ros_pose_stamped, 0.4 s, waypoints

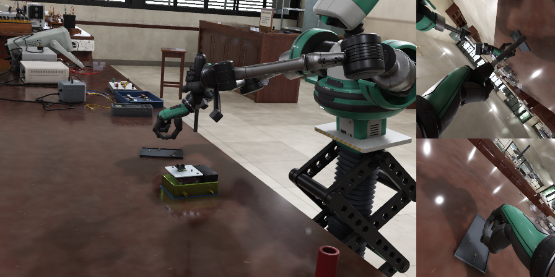R 584 -260 57, 15 -7 -99, 97 -20 16, 0, tips 18 40 106, 19 53 108, 6 44 69, -10 41 61, -21 40 56. L 632 0 302, 65 -75 -10, 76 63 19, 0, tips 35 -63 103, 20 -36 70, 6 -35 70, -9 -30 67, -21 -29 65. Base. Camera 1106 1400 540, -37 -89 -26, -93 36 8
right_pose: {position: {x: 0.5836, y: -0.2598, z: 0.0568}, orientation: {x: 0.774, y: 0.628, z: 0.037, w: 0.072}}
right_gripper: {position: 0.0000}
right_thumb: {thumb_x: 0.0176, thumb_y: 0.0403, thumb_z: 0.1059}
right_index: {index_x: 0.0189, index_y: 0.0533, index_z: 0.1077}
right_middle: {middle_x: 0.0065, middle_y: 0.0439, middle_z: 0.0686}
right_ring: {ring_x: -0.0100, ring_y: 0.0412, ring_z: 0.0612}
right_little: {little_x: -0.0213, little_y: 0.0399, little_z: 0.0556}
left_pose: {position: {x: 0.6317, y: 0.0004, z: 0.3021}, orientation: {x: 0.371, y: 0.642, z: -0.221, w: 0.634}}
left_gripper: {position: 0.0000}
left_thumb: {thumb_x: 0.0354, thumb_y: -0.0632, thumb_z: 0.1032}
left_index: {index_x: 0.0195, index_y: -0.0363, index_z: 0.0701}
left_middle: {middle_x: 0.0058, middle_y: -0.0349, middle_z: 0.0699}
left_ring: {ring_x: -0.0088, ring_y: -0.0302, ring_z: 0.0666}
left_little: {little_x: -0.0210, little_y: -0.0287, little_z: 0.0652}
base: {forward: 0.0000, left: 0.0000, turn_left: 0.000}

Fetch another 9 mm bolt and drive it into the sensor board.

right_pose: {position: {x: 0.5522, y: -0.2214, z: 0.0673}, orientation: {x: 0.703, y: 0.693, z: 0.041, w: 0.154}}
right_thumb: {thumb_x: 0.0177, thumb_y: 0.0416, thumb_z: 0.1050}
right_index: {index_x: 0.0191, index_y: 0.0515, index_z: 0.1066}
right_middle: {middle_x: 0.0064, middle_y: 0.0441, middle_z: 0.0688}
right_ring: {ring_x: -0.0099, ring_y: 0.0412, ring_z: 0.0622}
right_little: {little_x: -0.0209, little_y: 0.0399, little_z: 0.0557}
left_pose: {position: {x: 0.6314, y: 0.0005, z: 0.3026}, orientation: {x: 0.372, y: 0.644, z: -0.220, w: 0.632}}
left_thumb: {thumb_x: 0.0344, thumb_y: -0.0654, thumb_z: 0.1021}
left_index: {index_x: 0.0198, index_y: -0.0433, index_z: 0.0561}
left_middle: {middle_x: 0.0064, middle_y: -0.0449, middle_z: 0.0559}
left_ring: {ring_x: -0.0106, ring_y: -0.0402, ring_z: 0.0516}
left_little: {little_x: -0.0227, little_y: -0.0407, little_z: 0.0482}
